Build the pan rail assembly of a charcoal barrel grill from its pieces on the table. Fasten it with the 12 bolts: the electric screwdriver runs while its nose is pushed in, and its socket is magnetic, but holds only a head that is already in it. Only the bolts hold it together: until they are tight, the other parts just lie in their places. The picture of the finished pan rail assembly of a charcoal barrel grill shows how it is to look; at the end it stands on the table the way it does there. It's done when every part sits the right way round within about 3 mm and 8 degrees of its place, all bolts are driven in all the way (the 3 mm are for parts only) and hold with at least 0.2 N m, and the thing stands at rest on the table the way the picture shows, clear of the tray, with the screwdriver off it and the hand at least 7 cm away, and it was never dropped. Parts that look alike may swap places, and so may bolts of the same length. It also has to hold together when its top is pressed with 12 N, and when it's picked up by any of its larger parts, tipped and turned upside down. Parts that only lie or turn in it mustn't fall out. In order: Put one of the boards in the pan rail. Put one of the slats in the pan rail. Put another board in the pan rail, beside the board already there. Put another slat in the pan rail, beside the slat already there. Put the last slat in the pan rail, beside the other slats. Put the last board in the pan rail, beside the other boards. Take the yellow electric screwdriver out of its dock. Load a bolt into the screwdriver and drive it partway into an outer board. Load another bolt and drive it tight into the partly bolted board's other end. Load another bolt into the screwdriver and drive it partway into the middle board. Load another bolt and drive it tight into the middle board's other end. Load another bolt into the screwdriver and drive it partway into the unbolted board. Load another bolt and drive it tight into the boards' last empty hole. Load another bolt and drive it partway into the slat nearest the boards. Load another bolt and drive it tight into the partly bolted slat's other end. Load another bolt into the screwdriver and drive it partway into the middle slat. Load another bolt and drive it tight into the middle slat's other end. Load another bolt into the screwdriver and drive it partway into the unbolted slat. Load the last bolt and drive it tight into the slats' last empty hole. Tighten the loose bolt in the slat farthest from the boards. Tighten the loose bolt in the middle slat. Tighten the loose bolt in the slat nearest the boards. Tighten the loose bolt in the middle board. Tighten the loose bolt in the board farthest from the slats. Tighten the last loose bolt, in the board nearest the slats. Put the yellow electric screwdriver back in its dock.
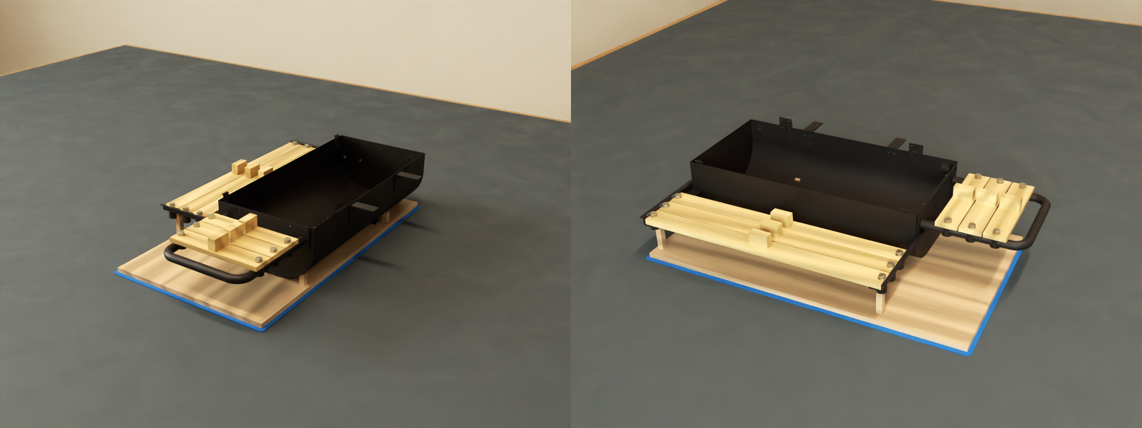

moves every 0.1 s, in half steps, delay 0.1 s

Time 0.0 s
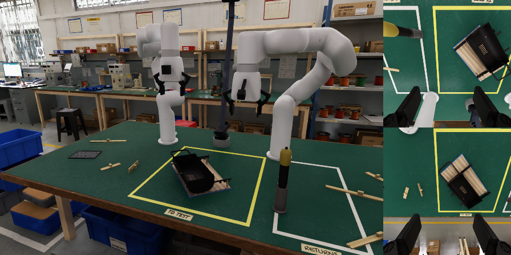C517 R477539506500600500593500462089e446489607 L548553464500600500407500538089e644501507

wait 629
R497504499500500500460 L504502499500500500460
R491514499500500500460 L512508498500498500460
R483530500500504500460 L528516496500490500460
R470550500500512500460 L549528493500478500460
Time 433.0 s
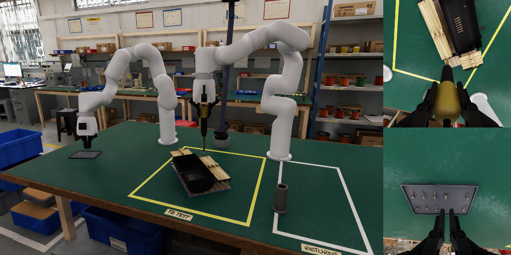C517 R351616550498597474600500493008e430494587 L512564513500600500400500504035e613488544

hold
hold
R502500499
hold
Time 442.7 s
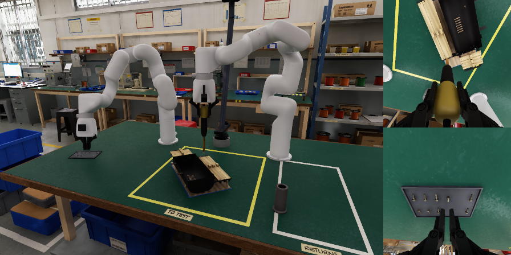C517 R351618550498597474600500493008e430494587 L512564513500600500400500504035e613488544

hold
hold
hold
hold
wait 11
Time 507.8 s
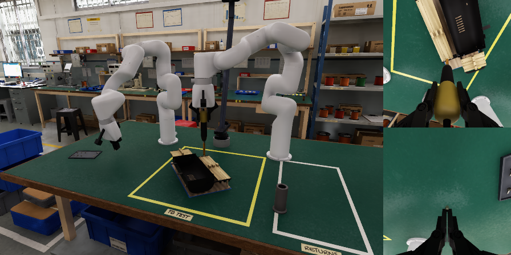C517 R396615546507597525403501526002e449489588 L511567513501600500400501504035e612488541

R533498492500422500500 L499490492
R532496495500420500500
R536494494500418500500
R534496494498422501500
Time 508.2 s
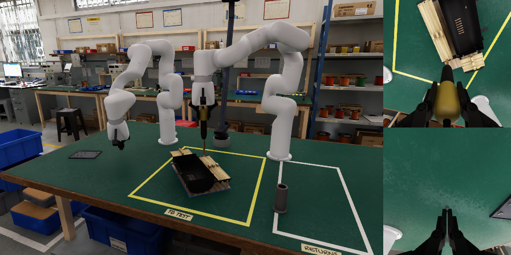C517 R403615544493597525405501469002e456488592 L511567512502600500400502504035e611488541

R536498494496422499500
R535498496492422496500
R534496494490424491500
R532498495488428485500
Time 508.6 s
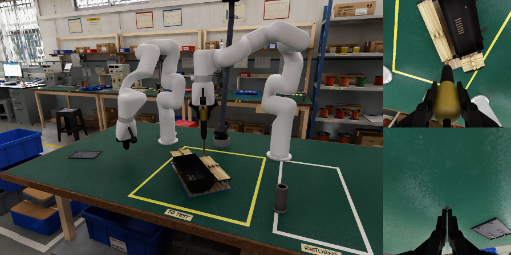C517 R409614543486598515430501429002e464488601 L511567512501600500400501504035e611488541

R533498492486430479500
R534498494484434474500
R538496493487442469500e494504532
R544496493488448462500
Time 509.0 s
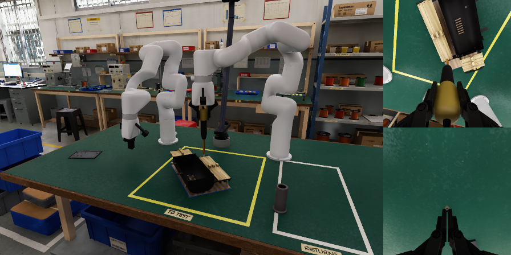C517 R417614542499600502470501405002e465489609 L511567512501600500400501504035e611488541

R550496493491458457500
R553496494491472452500
R557496492494486449500
R558494490496496446500
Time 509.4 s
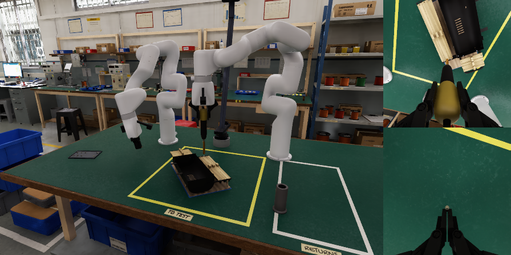C517 R429613540534594498493501400002e459488608 L511567512501600500400501504035e611488541

R559494492496500446500
R559492494496502446500
R560492496498502446500
R561490493498500446500
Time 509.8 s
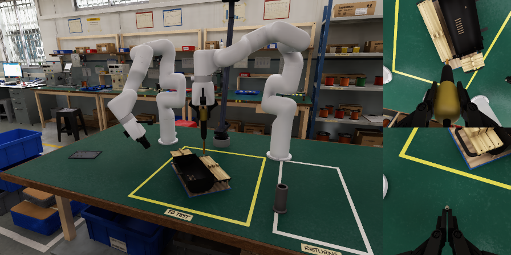C517 R440612539562579496493501400002e453488598 L511567512501600500400501504035e611488541

R561490491497500444500
R560490489495502444500
R556492491498502452500
R554492489498502465500
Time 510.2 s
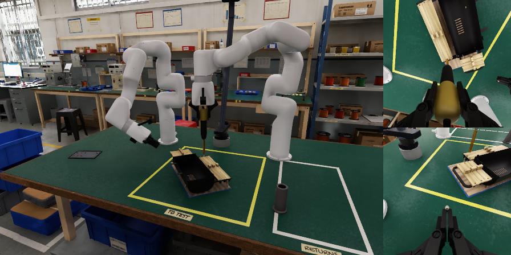C517 R454609537587549495494500400002e447490580 L511567512501600500400501504035e611488541

R546494492498502477500
R535496496500502487500
R518498498
hold
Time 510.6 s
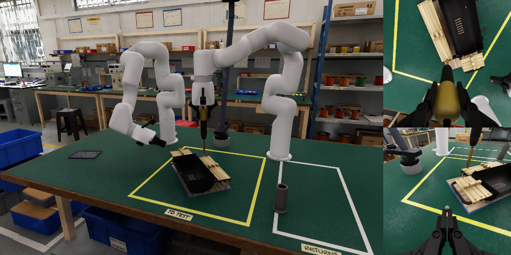C517 R460609536590542494493500400002e446491576 L511567512501600500400501504035e611488541

hold
R500500500499500498500
hold
hold
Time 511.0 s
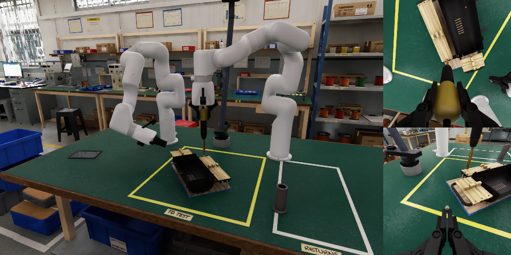C517 R460609536591542494493500400002e446492576 L511567512501600500400501504035e611488541

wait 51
L496496501
L491492503
L478484510
L462476520500504500500
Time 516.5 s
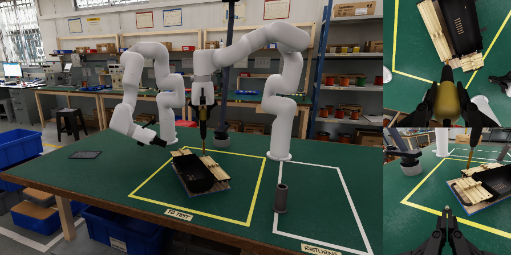C517 R460609536591542494493500400002e446492576 L509565512501600500400501504035e610488540

L445466530500506500500
L429458538500510500500
L416456543501512502500
L412464544501514502500
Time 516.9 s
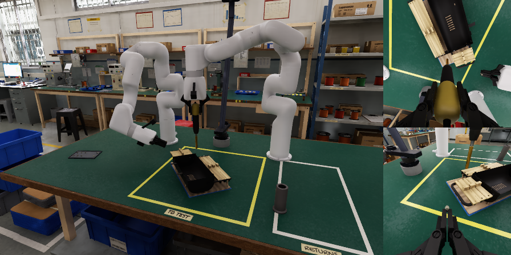C517 R460609536591542494493500400002e446492576 L495558520501600500401501511035e600488534

L410474545501514502500
L407478548501514502500
L411482547501514502500
L421490539501512502500
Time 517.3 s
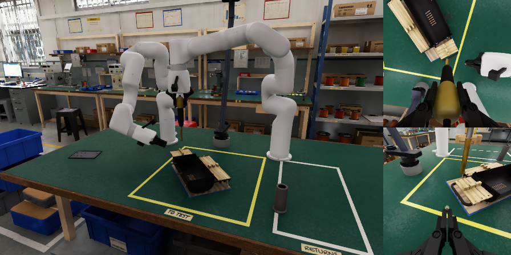C517 R460609536591542494493500400002e446492576 L479554528501600500402501519035e583493528

L431494533501510502500
L444496528
L460496519
L473496514
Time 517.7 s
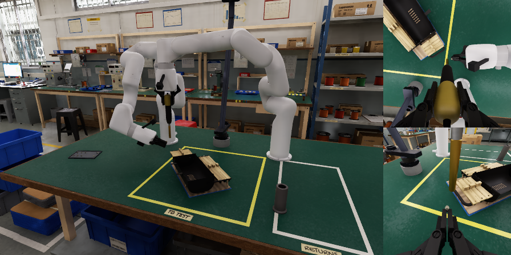C517 R460609536591542494493500400002e446492576 L466553534500600501403500525035e571500526

L486496507
L493496505
L498498501500502500500
hold
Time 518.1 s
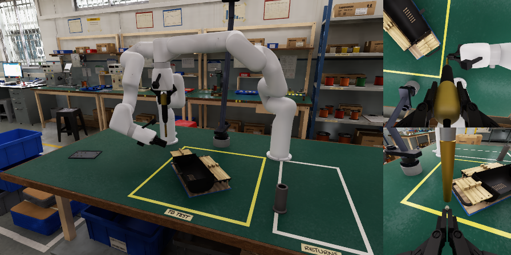C517 R460609536591542494493500400002e446492576 L463553536500600501403500524035e568502526

hold
hold
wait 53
L500500500
L500504500
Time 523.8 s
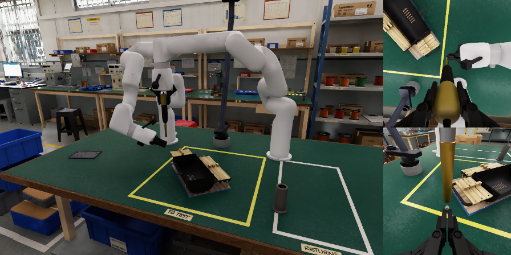C517 R460609536591542494493500400002e446492576 L463553536500600501403500525035e568502526

L502512499
L502516499
L503518501
L503514501
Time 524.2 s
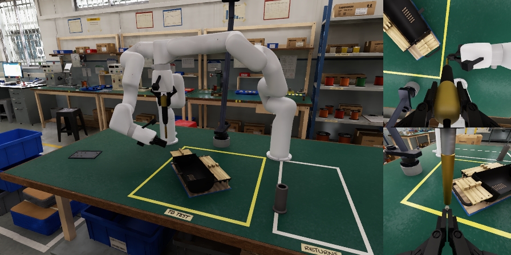C517 R460609536591542494493500400002e446492576 L464556536500600501403500525035e569501526

R500498500 L502510499
L499504498
hold
hold
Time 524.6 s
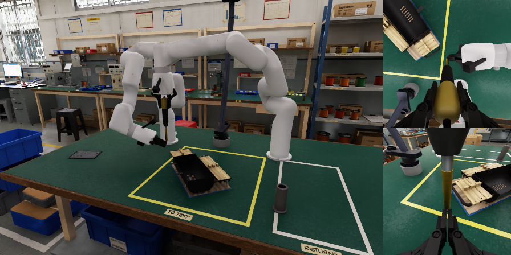C517 R460609536591542494493500400002e446492576 L464558536500600501403500525035e570501526

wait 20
L502502499
L502504499
L500504500
L500502500500498500500
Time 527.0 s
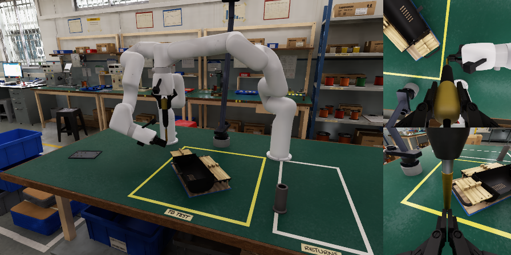C517 R460609536591542494493500400002e446492576 L464558536500600501403500525035e570501526

L501504502500492500500
L500502500500488500500
L500502500500486500500
L500498500500484500500
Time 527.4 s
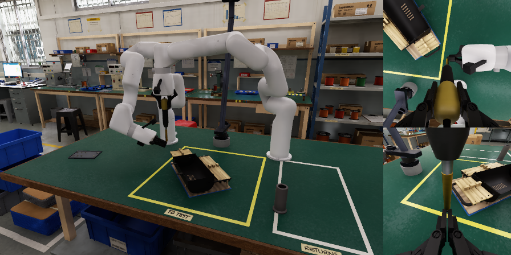C517 R460609536591542494493500400002e446492576 L464559536500600501402500520035e570501526

L500500500500482500500
L500500500500484500500
L500500500500484500500
L500500500500488500500
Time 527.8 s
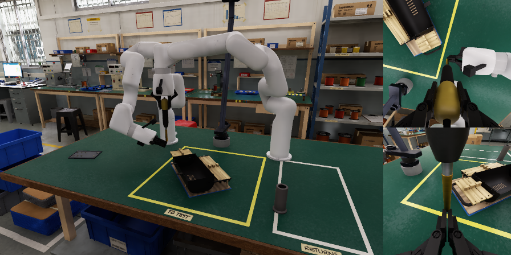C517 R460609536591542494493500400002e446492576 L464559536500600501400500508035e570501526

L500500500500498500500
L500500500500506500500
L500500500500508500500
hold
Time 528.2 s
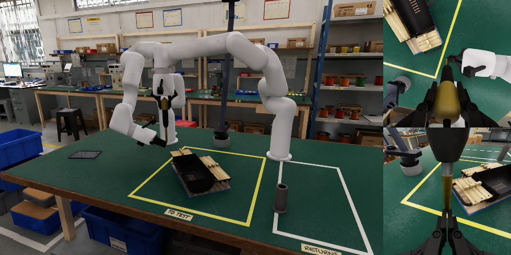C517 R460609536591542494493500400002e446492576 L464559536500600500400500508035e570501526

hold
hold
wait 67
R500500500500500500506
hold
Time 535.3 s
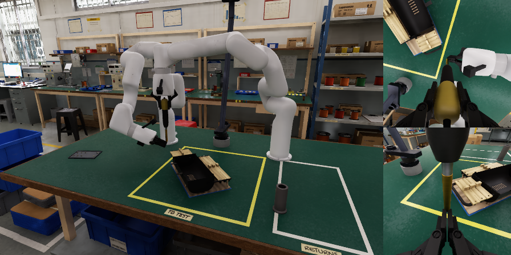C517 R460609536591542494493500400007e446492576 L464559536500600500400500508035e570501526

L500498500
hold
hold
R492500501 L500490500
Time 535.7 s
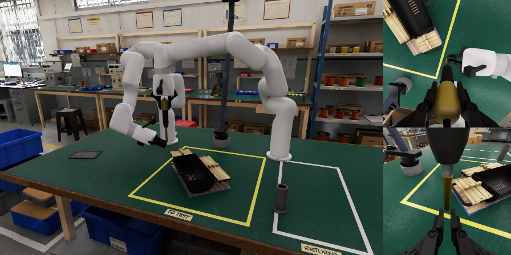C517 R460609536591542494493500400012e446492576 L464559536500600501400500508035e570501526

R481498500 L501480497
R460496501 L512474485
R441492502500500500497 L525476470
R419490506500502500500 L544486446500498500500
